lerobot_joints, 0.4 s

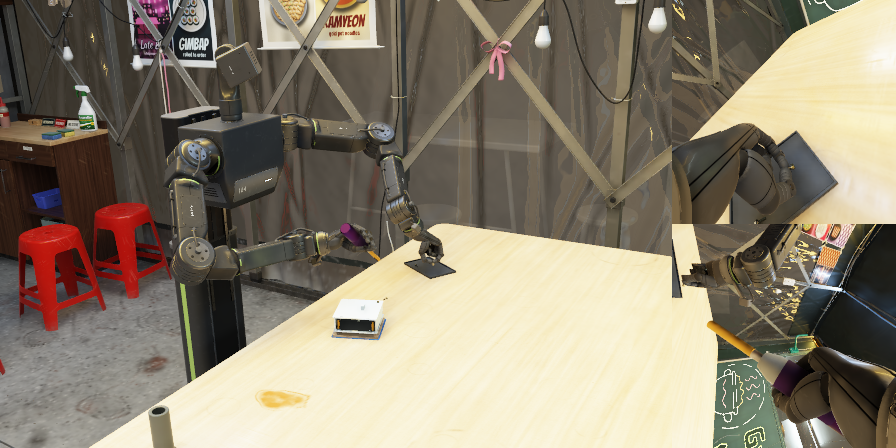R joints 39 40 -76 116 -56 -40 60, 521 -16 186, 92 13 -36, 16 73 66, 0, tips 13 37 101, 18 41 104, 5 37 101, -10 40 102, -22 38 90. L joints 81 49 -117 97 42 -67 131, 535 306 27, 9 -14 -99, -53 -85 7, 0, tips 15 -34 90, 16 -44 91, 6 -37 54, -8 -35 48, -18 -34 44. Torso joints 719. Base. Camera 1445 -1531 837, -54 78 -31, 83 55 -5
{"right_j1.pos": 39.2, "right_j2.pos": 40.4, "right_j3.pos": -76.2, "right_j4.pos": 116.1, "right_j5.pos": -56.0, "right_j6.pos": -39.7, "right_j7.pos": 60.5, "right_grip.pos": 0, "right_thumb_x.pos": 13.0, "right_thumb_y.pos": 37.3, "right_thumb_z.pos": 101.4, "right_index_x.pos": 17.9, "right_index_y.pos": 41.0, "right_index_z.pos": 103.8, "right_middle_x.pos": 4.6, "right_middle_y.pos": 37.3, "right_middle_z.pos": 100.7, "right_ring_x.pos": -10.5, "right_ring_y.pos": 39.8, "right_ring_z.pos": 102.1, "right_little_x.pos": -22.4, "right_little_y.pos": 38.2, "right_little_z.pos": 89.8, "left_j1.pos": 80.8, "left_j2.pos": 49.5, "left_j3.pos": -117.1, "left_j4.pos": 96.6, "left_j5.pos": 41.9, "left_j6.pos": -67.2, "left_j7.pos": 130.8, "left_grip.pos": 0, "left_thumb_x.pos": 14.5, "left_thumb_y.pos": -33.8, "left_thumb_z.pos": 90.1, "left_index_x.pos": 16.2, "left_index_y.pos": -44.3, "left_index_z.pos": 91.3, "left_middle_x.pos": 5.5, "left_middle_y.pos": -37.3, "left_middle_z.pos": 54.2, "left_ring_x.pos": -8.0, "left_ring_y.pos": -35.0, "left_ring_z.pos": 48.3, "left_little_x.pos": -17.9, "left_little_y.pos": -34.5, "left_little_z.pos": 43.8, "t1.pos": 718.9, "forward.pos": 0.0, "left.pos": 0.0, "turn_left.pos": 0.0}

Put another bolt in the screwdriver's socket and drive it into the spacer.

{"right_j1.pos": 39.5, "right_j2.pos": 40.5, "right_j3.pos": -76.3, "right_j4.pos": 116.4, "right_j5.pos": -55.2, "right_j6.pos": -39.8, "right_j7.pos": 60.0, "right_grip.pos": 1, "right_thumb_x.pos": 17.0, "right_thumb_y.pos": 62.3, "right_thumb_z.pos": 87.4, "right_index_x.pos": 14.9, "right_index_y.pos": 17.1, "right_index_z.pos": 87.8, "right_middle_x.pos": 4.1, "right_middle_y.pos": 35.5, "right_middle_z.pos": 99.7, "right_ring_x.pos": -10.5, "right_ring_y.pos": 39.7, "right_ring_z.pos": 102.1, "right_little_x.pos": -23.0, "right_little_y.pos": 36.8, "right_little_z.pos": 89.2, "left_j1.pos": 79.7, "left_j2.pos": 56.3, "left_j3.pos": -117.2, "left_j4.pos": 106.0, "left_j5.pos": 30.2, "left_j6.pos": -51.9, "left_j7.pos": 131.7, "left_grip.pos": 0, "left_thumb_x.pos": 15.2, "left_thumb_y.pos": -36.4, "left_thumb_z.pos": 88.5, "left_index_x.pos": 16.8, "left_index_y.pos": -40.6, "left_index_z.pos": 89.2, "left_middle_x.pos": 5.5, "left_middle_y.pos": -36.9, "left_middle_z.pos": 54.7, "left_ring_x.pos": -8.1, "left_ring_y.pos": -34.5, "left_ring_z.pos": 48.7, "left_little_x.pos": -17.3, "left_little_y.pos": -33.8, "left_little_z.pos": 44.6, "t1.pos": 718.5, "forward.pos": 0.0, "left.pos": 0.0, "turn_left.pos": 0.0}
